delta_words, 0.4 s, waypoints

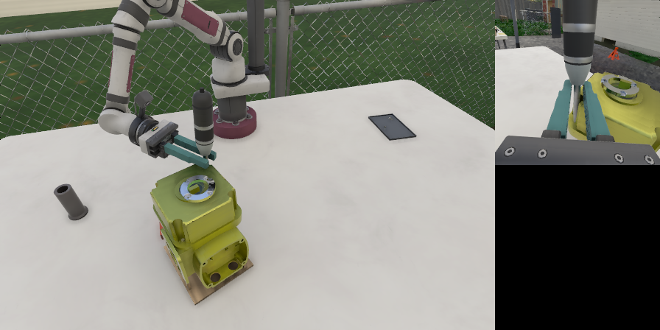R -96 354 433, 88 14 -45, -46 0 -89, 17. Camera 561, -2 65 76, 100 4 0

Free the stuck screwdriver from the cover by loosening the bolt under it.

R up 1 near 2 cw 18
